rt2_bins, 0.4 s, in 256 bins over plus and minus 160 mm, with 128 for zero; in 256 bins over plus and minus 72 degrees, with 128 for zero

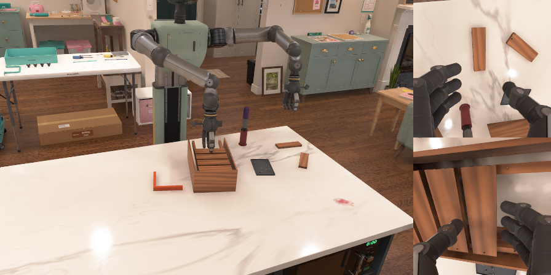R 700 -51 890, 21 -4 -98, -95 24 -21, 52, tips 0 -36 145, 23 33 146, 0 34 147, -23 33 147. L 566 498 980, 24 -7 -97, 95 -18 25, 57, tips 0 38 145, 23 -36 146, 0 -37 147, -23 -37 147. Base. Camera 2082 -688 1729, -81 36 -46, 38 92 5

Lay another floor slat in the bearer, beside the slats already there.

0 127 107 166 128 128 128 149 128 128 128 128 128 128 128 128 128 128 128 128 134 127 110 121 137 176 129 128 128 128 128 128 128 128 128 128 128 128 128 128 128 128
